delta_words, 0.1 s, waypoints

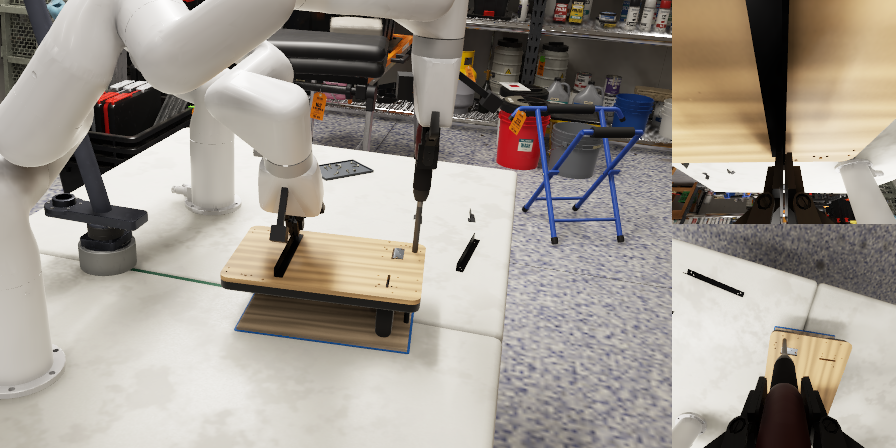R 161 334 1064, 0 100 0, 0 0 -100, 34. L -45 483 1095, 7 88 47, -99 -1 16, 1. Camera 610, 2 40 91, 100 -5 0

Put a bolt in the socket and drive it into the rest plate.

R right 1 near 1 tipaway 0 close 34 L right 1 near 1 tipright 1 close 1
